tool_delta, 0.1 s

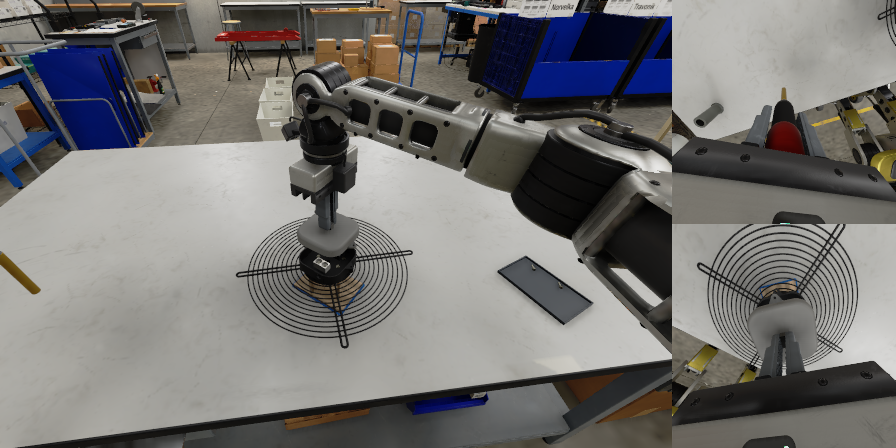R -15 317 391, 1 100 0, 57 0 82, 7. L -441 212 266, 1 100 0, 89 -1 -45, 35. Base. Head 0 40. Camera 1258, 0 64 77, 100 0 0

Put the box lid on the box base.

R501500520500500501493 L500500499500500500490 B500500500 E499500
